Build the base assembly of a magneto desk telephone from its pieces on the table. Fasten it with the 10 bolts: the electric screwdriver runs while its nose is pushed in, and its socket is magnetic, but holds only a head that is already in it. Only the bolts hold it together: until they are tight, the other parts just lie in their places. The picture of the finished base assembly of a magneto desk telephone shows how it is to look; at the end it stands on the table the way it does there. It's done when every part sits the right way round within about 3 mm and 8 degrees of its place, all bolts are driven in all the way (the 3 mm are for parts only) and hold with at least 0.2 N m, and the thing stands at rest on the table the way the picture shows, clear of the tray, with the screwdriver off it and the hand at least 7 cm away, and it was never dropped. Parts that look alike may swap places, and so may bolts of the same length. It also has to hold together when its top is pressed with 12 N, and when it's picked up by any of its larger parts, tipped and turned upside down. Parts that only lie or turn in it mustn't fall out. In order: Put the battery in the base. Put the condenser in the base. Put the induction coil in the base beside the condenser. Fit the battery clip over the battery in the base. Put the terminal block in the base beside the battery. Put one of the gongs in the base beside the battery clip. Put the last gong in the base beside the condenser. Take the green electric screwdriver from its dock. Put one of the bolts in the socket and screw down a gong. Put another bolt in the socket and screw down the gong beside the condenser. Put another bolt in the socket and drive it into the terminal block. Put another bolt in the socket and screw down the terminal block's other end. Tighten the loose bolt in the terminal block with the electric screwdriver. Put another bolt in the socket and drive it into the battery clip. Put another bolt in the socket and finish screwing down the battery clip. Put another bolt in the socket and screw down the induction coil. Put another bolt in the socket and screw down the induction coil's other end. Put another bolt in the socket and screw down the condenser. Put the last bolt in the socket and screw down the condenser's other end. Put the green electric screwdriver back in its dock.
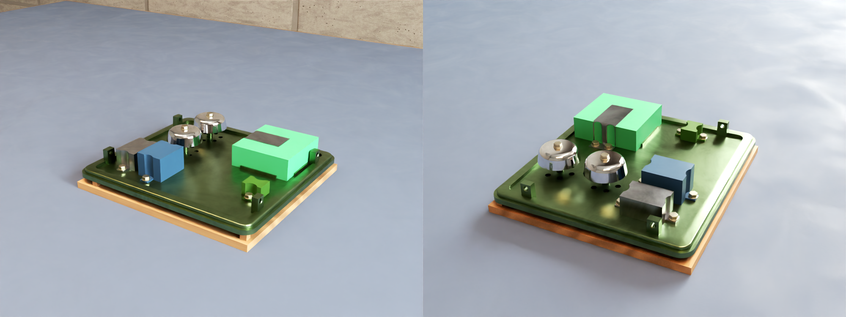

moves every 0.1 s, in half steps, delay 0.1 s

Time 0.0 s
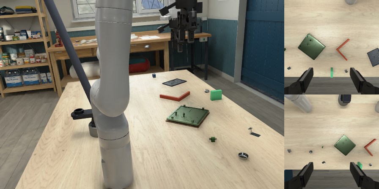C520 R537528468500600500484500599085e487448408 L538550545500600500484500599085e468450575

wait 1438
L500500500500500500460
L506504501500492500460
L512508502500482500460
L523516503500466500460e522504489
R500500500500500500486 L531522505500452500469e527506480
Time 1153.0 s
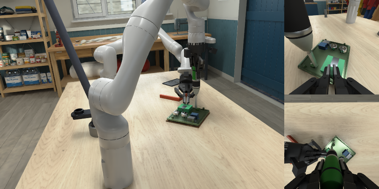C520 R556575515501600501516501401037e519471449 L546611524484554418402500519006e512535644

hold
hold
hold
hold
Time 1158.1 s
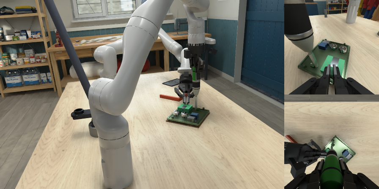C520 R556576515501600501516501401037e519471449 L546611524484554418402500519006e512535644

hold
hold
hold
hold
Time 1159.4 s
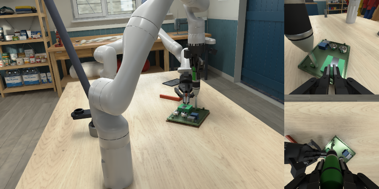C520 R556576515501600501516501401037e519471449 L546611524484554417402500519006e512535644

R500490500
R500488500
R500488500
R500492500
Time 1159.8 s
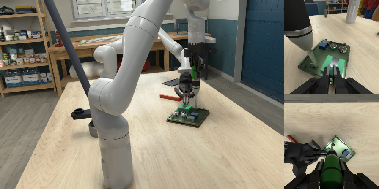C520 R556574515501600501516501401037e519471449 L546611523484554417402500519006e512535644

R498496499
hold
hold
hold
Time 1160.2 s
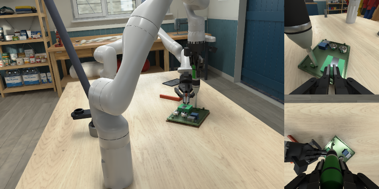C520 R556574515501600501516501401037e519471449 L546611523484554417402500519006e512535644

hold
hold
hold
hold
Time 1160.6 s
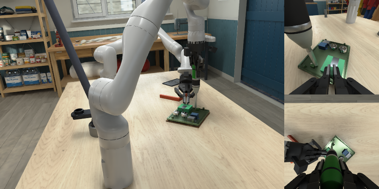C520 R556574515501600501516501401037e519471449 L546611523484554417402500519006e512535644

hold
hold
hold
hold
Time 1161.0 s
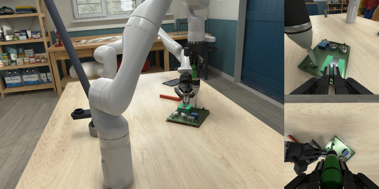C520 R556574515501600501516501401037e519471449 L546611523484554417402500519006e512535644

hold
hold
hold
hold
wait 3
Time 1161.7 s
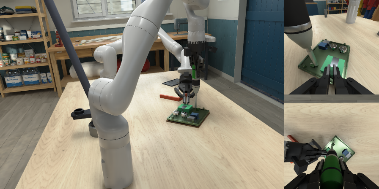C520 R556574515501600501516501401037e519471449 L546611523484554417402500519006e512535644

hold
hold
hold
hold
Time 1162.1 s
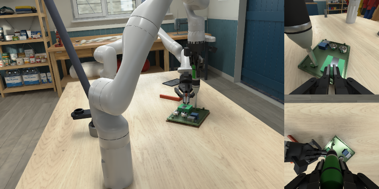C520 R556574515501600501516501401037e519471449 L546611523484554417402500519006e512535644

hold
hold
hold
hold
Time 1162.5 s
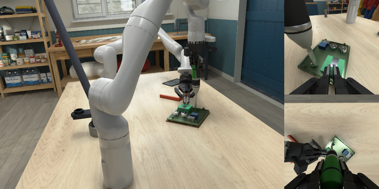C520 R556574515501600501516501401037e519471449 L546611523484554417402500519006e512535644

hold
hold
hold
hold
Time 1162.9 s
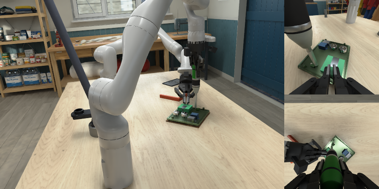C520 R556574515501600501516501401037e519471449 L546611523484554417402500519006e512535644

hold
hold
hold
hold
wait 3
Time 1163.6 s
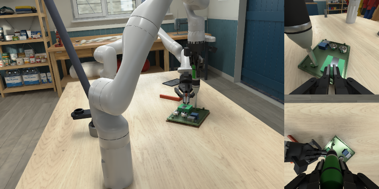C520 R556574515501600501516501401037e519471449 L546611523484554417402500519006e512535644

hold
hold
hold
hold
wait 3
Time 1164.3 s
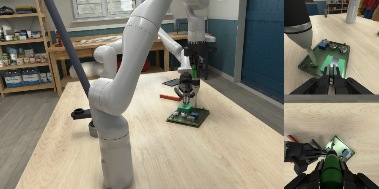C520 R556574515501600501516501401037e519471449 L546611523484554417402500519006e512535644

hold
hold
hold
hold
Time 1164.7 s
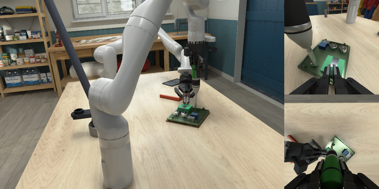C520 R556574515501600501516501401037e519471449 L546611523484554417402500519006e512535644

hold
hold
hold
hold
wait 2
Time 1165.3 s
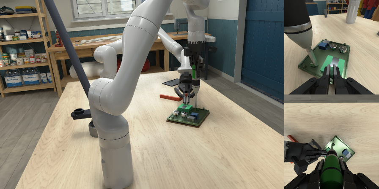C520 R556574515501600501516501401037e519471449 L546611523484554417402500519006e512535644

hold
hold
hold
hold
hold
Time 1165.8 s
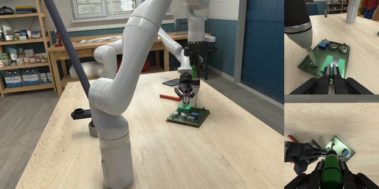C520 R556574515501600501516501401037e519471449 L546611523484554417402500519006e512535644

hold
hold
hold
hold
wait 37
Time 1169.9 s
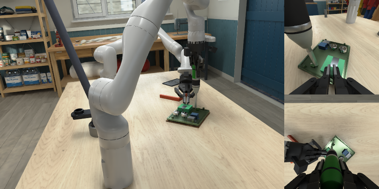C520 R556574515501600501516501401037e519471449 L546611523484554417402500519006e512535644

hold
hold
hold
hold
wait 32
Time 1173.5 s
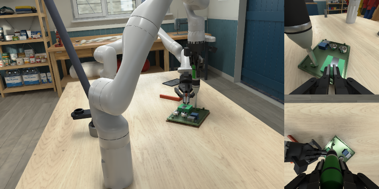C520 R556574515501600501516501401037e519471449 L546611523484554417402500519006e512535644

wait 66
R500500500
R501502498
R499504497
R499504497
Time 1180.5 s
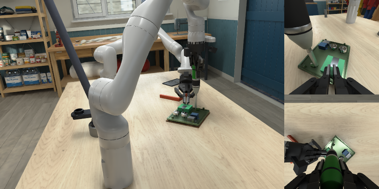C520 R556575515501600501516501401037e519471449 L546611523484554417402500519006e512535644

R499502497
R500502500
R502502501
R502502501
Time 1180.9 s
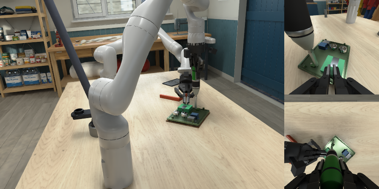C520 R556576515501600501516501401037e519471448 L546611523484554417402500519006e512535644

hold
hold
hold
hold
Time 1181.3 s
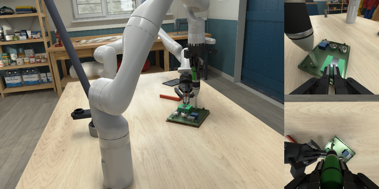C520 R556576515501600501516501401037e519471449 L546611523484554417402500519006e512535644

hold
hold
hold
R500498500
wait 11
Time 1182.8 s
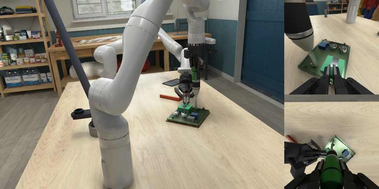C520 R556576515501600501516501401037e519471449 L546611523484554417402500519006e512535644

R501500503
hold
R502502505
R503500504
R504500502
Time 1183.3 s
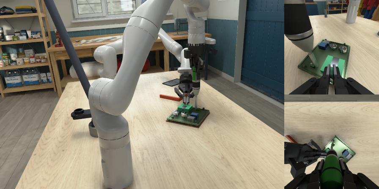C520 R556576515501600501516501401037e519472449 L546611523484554417402500519006e512535644

R502502496
R500502496
R498502495
R497502496
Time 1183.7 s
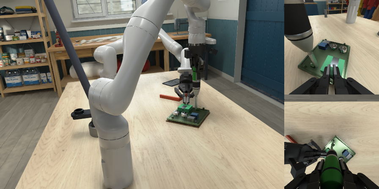C520 R556576515501600501516501401037e519471448 L546611523484554417402500519006e512535644

R498502499
R497502501
R498502504
R500502504
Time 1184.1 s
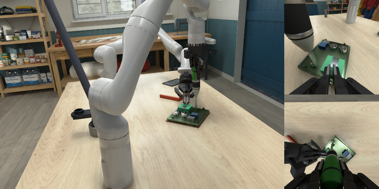C520 R556576515501600501516501401037e519471449 L546611523484554417402500519006e512535644

hold
R502500501
hold
hold
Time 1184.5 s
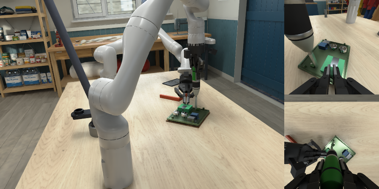C520 R556576515501600501516500401037e519472449 L546611523484554417402500519006e512535644

R500500500
hold
hold
R500500500
